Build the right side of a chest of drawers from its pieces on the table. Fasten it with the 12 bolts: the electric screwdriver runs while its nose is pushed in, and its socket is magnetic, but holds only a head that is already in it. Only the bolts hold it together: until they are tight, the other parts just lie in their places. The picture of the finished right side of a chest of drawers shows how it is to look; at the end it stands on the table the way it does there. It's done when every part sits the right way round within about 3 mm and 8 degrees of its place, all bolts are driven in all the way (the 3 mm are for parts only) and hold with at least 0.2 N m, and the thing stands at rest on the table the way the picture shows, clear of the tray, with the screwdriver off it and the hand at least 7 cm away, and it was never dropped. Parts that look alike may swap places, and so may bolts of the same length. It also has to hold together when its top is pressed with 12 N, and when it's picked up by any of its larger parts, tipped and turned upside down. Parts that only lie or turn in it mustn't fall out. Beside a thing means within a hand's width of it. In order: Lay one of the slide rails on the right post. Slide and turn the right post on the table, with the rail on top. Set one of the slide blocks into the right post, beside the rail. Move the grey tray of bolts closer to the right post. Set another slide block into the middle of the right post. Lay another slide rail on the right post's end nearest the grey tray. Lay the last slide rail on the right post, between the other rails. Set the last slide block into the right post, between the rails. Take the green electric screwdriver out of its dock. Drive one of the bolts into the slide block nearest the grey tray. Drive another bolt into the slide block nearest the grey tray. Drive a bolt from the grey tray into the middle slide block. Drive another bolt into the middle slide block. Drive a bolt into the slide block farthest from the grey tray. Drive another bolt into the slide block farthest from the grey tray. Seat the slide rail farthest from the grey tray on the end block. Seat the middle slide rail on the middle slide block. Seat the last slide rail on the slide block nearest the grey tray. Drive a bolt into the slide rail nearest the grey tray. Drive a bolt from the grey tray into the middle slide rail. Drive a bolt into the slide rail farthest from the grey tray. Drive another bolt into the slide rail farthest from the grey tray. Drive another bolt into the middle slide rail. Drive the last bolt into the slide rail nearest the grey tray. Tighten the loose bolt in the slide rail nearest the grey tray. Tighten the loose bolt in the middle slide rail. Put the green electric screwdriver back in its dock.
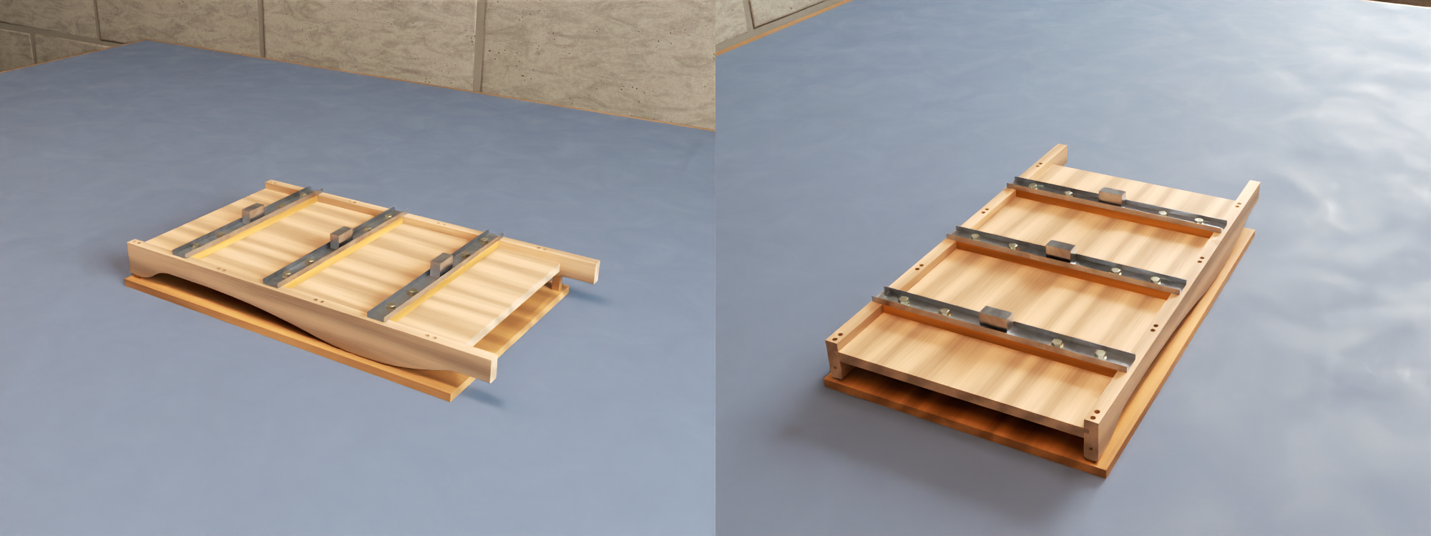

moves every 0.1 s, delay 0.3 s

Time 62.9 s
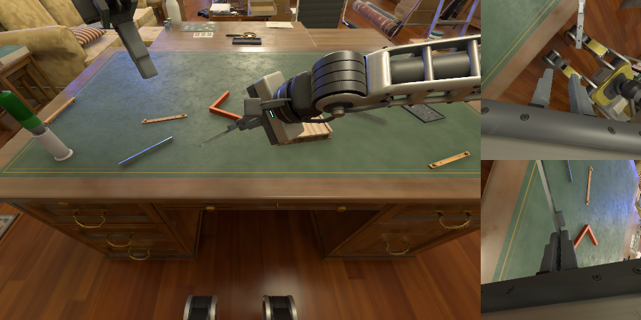C550 R500572335441567545456427552003e601519293 L464543330532591472554458427024e407496285 E500550

R481490498509491505500 L512499505495485499500
R486493499506494503500e495501503 L512504502496488500500
R491496500503496502500 L512510500497491500500e503499500
L512516496498495500500
